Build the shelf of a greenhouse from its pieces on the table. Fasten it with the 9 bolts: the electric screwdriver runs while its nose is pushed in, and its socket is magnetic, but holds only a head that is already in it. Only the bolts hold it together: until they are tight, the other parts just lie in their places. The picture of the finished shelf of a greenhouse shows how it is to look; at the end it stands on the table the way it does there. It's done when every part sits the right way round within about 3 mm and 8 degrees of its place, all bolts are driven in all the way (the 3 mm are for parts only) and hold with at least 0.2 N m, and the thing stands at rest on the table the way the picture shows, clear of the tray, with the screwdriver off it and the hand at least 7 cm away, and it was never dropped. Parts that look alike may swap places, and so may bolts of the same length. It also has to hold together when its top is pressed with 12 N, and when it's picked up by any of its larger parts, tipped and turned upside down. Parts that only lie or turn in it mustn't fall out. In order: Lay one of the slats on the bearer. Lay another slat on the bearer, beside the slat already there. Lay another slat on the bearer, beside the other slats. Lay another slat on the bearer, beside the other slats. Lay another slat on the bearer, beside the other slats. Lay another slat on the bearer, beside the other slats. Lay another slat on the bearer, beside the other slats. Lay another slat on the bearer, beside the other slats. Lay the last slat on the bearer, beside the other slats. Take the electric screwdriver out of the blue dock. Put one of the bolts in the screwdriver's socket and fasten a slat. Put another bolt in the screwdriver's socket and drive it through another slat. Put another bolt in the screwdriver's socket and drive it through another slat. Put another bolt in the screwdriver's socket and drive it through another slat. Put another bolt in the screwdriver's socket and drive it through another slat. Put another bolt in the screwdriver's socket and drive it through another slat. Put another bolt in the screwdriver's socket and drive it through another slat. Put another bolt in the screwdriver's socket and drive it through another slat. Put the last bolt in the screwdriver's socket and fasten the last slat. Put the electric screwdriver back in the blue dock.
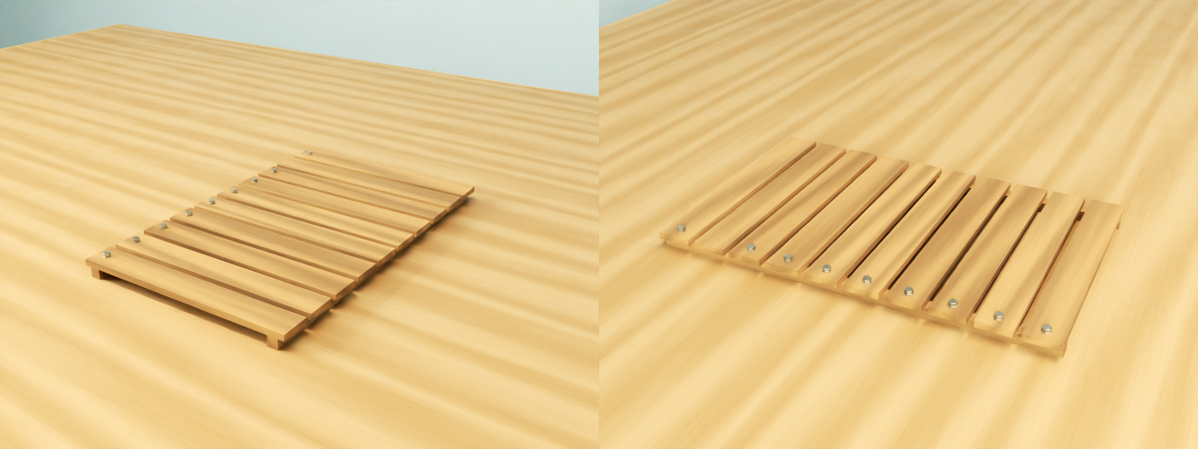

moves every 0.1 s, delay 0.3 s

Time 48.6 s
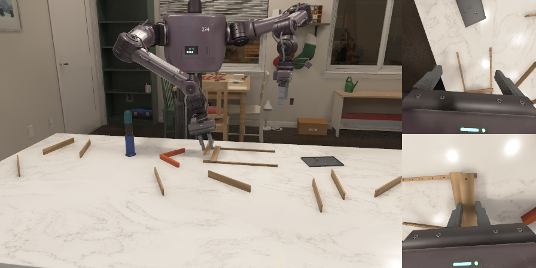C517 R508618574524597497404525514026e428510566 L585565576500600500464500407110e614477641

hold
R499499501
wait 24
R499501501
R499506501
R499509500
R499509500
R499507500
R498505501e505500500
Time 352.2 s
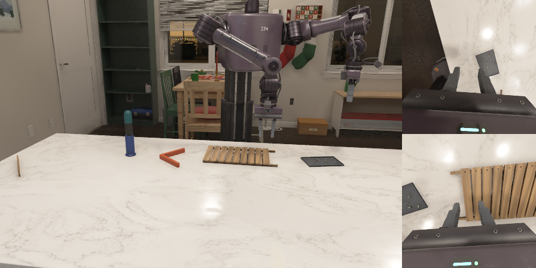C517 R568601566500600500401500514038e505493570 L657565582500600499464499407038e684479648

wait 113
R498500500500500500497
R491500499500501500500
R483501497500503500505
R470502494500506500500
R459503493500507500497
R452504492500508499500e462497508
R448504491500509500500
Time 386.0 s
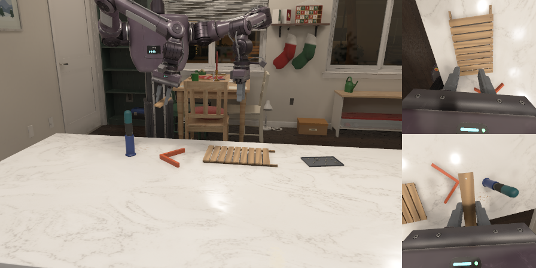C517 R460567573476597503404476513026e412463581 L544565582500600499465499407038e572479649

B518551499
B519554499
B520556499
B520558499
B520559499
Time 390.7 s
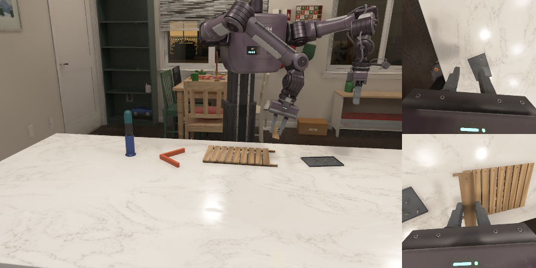C517 R576596563475597504404475514026e536485566 L658565571500600499463499407038e687479637

R500516501
R500506501
hold
hold
hold
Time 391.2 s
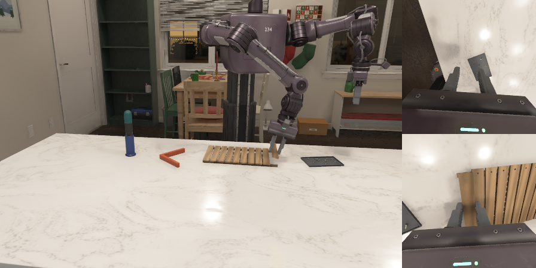C517 R578618565476597503404476514026e538502566 L658565570500600499463499407038e687479637

hold
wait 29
R498504501
R497509500e500513501
R498510501
R498509500500501500500e500514502
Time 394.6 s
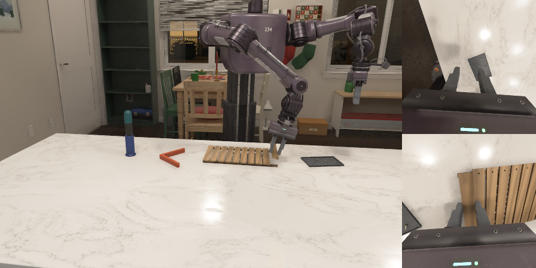C517 R578619565476597503404476514026e539502567 L658565571500600499463499407038e687479637

R499507500
R499504500
R499502500
R499502501
hold
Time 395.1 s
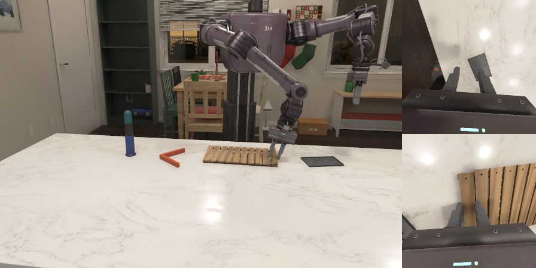C517 R577624564476597504404475515026e538508567 L658565570500600499463499407038e687479637

R499501501
R499502501
hold
R498503501
hold
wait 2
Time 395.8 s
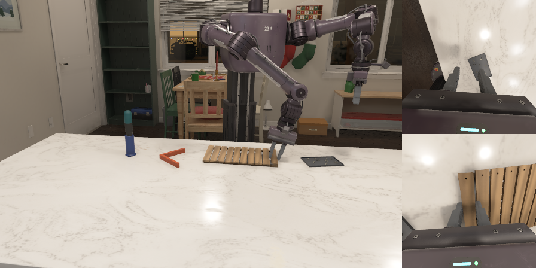C517 R577624564476597503404476515026e538508567 L658565571500600499463499407038e687479637

R498502501
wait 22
R498502501
hold
R498502500
hold
hold
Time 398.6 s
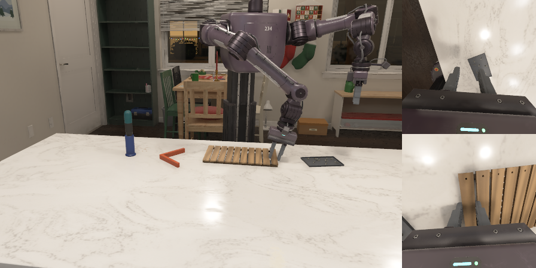C517 R578625564476597504404476514026e538508567 L658565571500600499463499407038e687479637

hold
hold
R497502500500500500500
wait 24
R497501501
R497500501500500500514
R497500501500500501504
hold
R498500501
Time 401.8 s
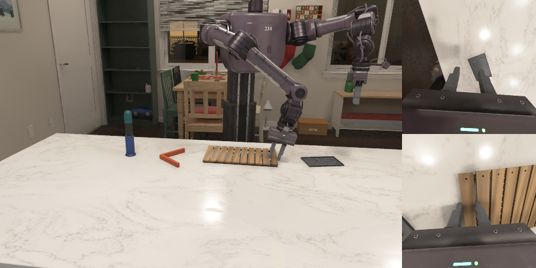C517 R578625564476597504404476514026e538508567 L659565571500600499463499407038e687479637

hold
R499497501
R499493501500500499506
R499484500
R498473500499500498508
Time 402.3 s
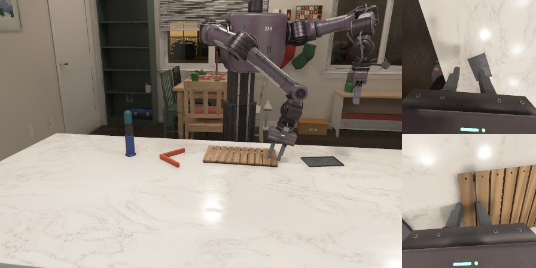C517 R577625564475597504404475514030e538509567 L658565571500600499463499407038e687479637

R498465502499500493500
R498461504498500487500
R497464504497500485500
R497472504498500487500
R498482503499500491500
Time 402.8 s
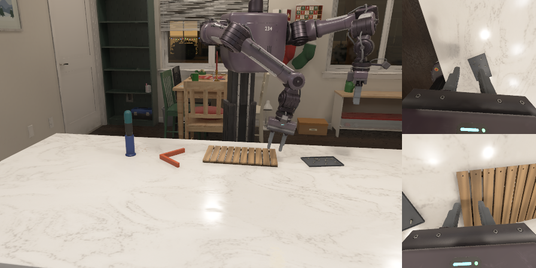C517 R577612564483599502402483514038e531501564 L659565571500600499463499407038e687479637

R499493502
hold
hold
hold
hold
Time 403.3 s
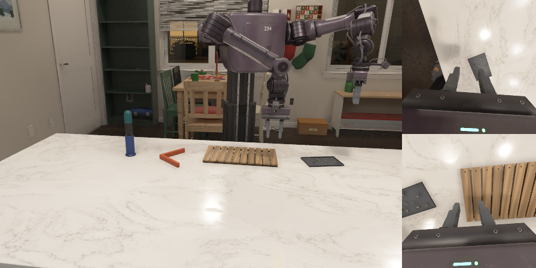C517 R576601565500600500401500515038e513492560 L658565571500600499463499407038e687479637

hold
hold
hold
hold
hold
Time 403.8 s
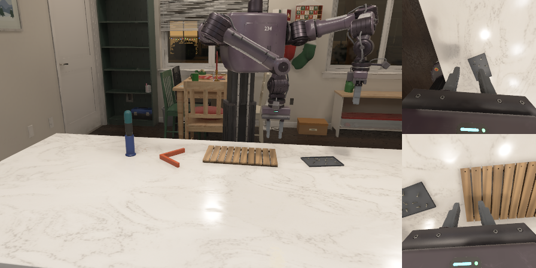C517 R576601565500600500401500515038e514493560 L658565571500600499463499407038e687479637

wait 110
R499496501500500500505
R498491500
R495482499500501500504
R490473498500503500500e487481502
R483464495500505500500
R477458492500507500500
R472458489500509500506
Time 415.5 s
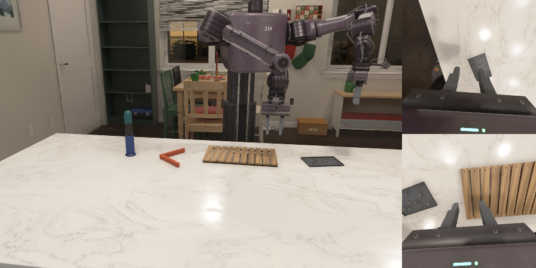C517 R575596565500600500401500516042e512490561 L659565571500600499463499407038e687479637

R467463488500510500500
R462471486500511500509
R458480484500513500500e462491514
R454487483501515500504
R451493483500516500500
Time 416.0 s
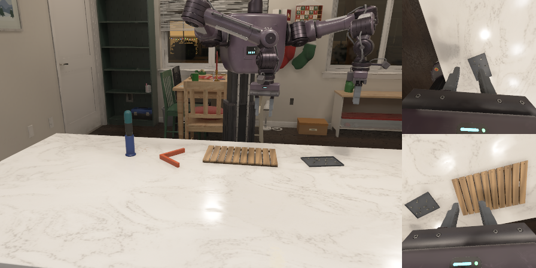C517 R561575559500600499405501531043e495478564 L658565571500600499463499407038e687479637

R449497484500516501504
R451498484500516501500e469504518
R452498483500516500500
R453498482500515500500
R451498482500515501500
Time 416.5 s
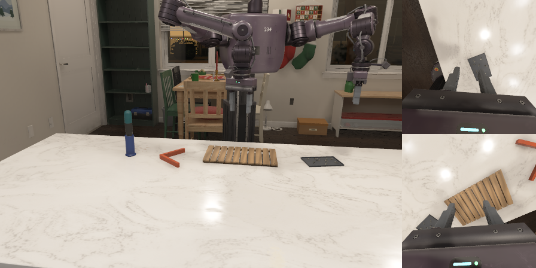C517 R538570549500600500416500555058e472477573 L658565571500600499463499407038e687479637

R450498481500516501500e481504516
R449498481500516500505
R450499481500516500500
R450500481499516501500
R451500482499516501500
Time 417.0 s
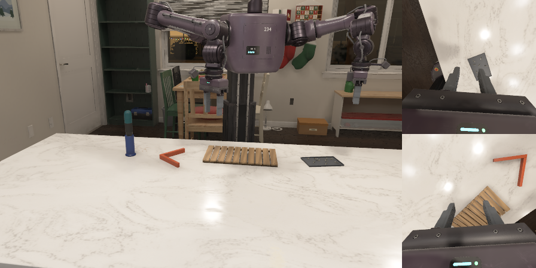C517 R509569537500600500439500579058e457481584 L658565570500600499463499407038e687479637

R453500483500515501500e497501504
R454500484500515501497
R462499486499513500500
R474500491500509500500
R485500495500505501500
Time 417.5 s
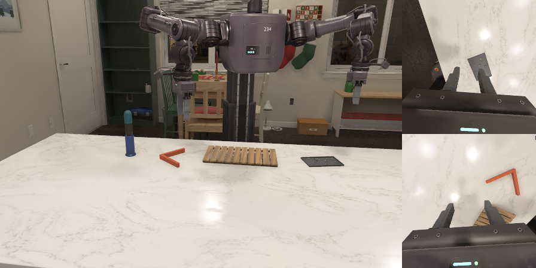C517 R485570527500600500462500593063e450484590 L658565571500600499463499407038e687479637

R495499499
hold
hold
hold
R500499501
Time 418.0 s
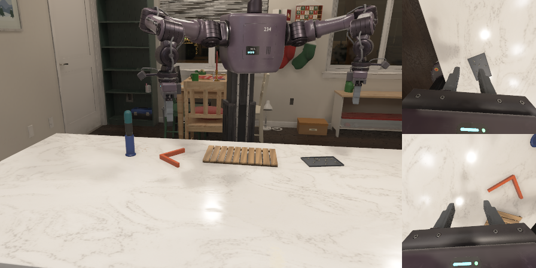C517 R472570522500600500476500597060e450485590 L658565570500600499463499407038e687479637

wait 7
B500500499
B497500491
B492499476
B487499460
B483499447
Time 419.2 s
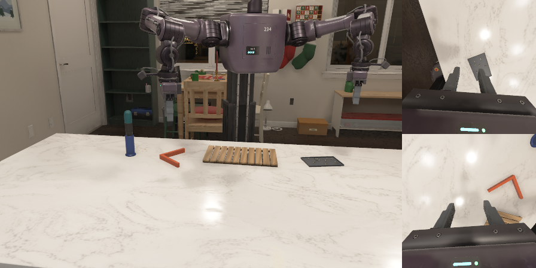C517 R472570522500600500476500597060e450485590 L658565570500600499463499407038e687479637

B480500438
B478500433
B479499434
B481499440
B484500450
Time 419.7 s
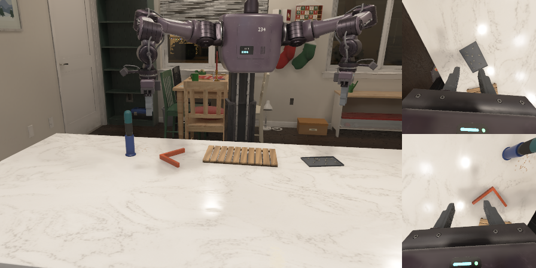C517 R452570541500600500490500599060e437485616 L643565564500600499451499413038e679479624

B488500462
B493500478
hold
hold
hold
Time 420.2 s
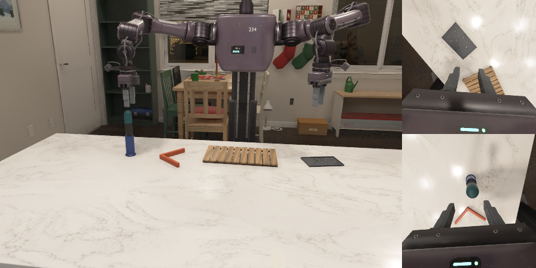C517 R423570580500600500513500599060e428485652 L614565558500600499432499427038e665479609

hold
hold
hold
hold
hold
